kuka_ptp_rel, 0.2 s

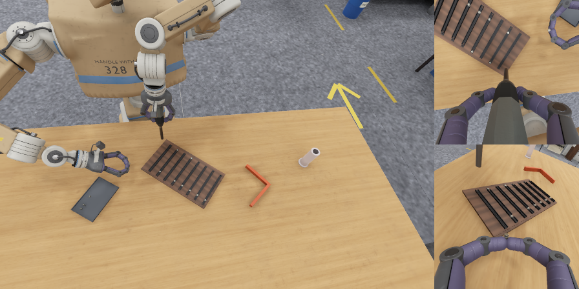R joints 68 55 -87 111 -28 10 132, 389 -112 834, 15 83 -54, 97 -2 25, 0, tips 0 -7 129, 0 6 130. L joints 140 -1 -110 101 -57 42 -88, 321 34 990, -1 -3 -100, -27 -96 3, 23, tips 0 19 146, 0 -20 146. Torso joints 418. Base. Camera 794 -9 1637, -42 27 -86, 35 93 12

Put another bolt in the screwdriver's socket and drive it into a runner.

R: PTP_REL {A1 -13.29, A2 -3.28, A3 1.25, A4 1.15, A5 16.30, A6 -1.02, A7 1.01}
L: PTP_REL {A1 0.98, A2 -2.57, A3 0.27, A4 -2.18, A5 -0.72, A6 1.87, A7 -0.67}
L: GRIP(8.0)
SET_torso({t1 -1.1})
